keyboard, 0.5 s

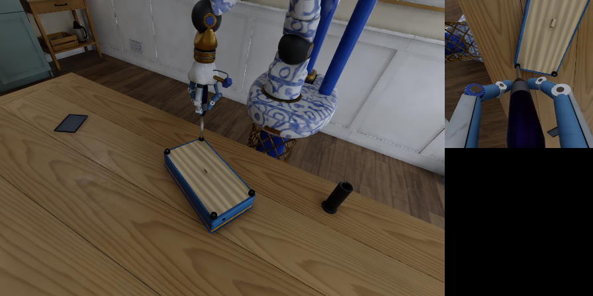R -31 374 591, -2 100 -4, -95 -3 -32, 24, tips 0 -21 144, 21 11 145, -14 8 143. Base. Camera 577, 6 68 73, 100 -9 0

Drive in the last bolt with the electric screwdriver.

> a1 f1 s1 x15
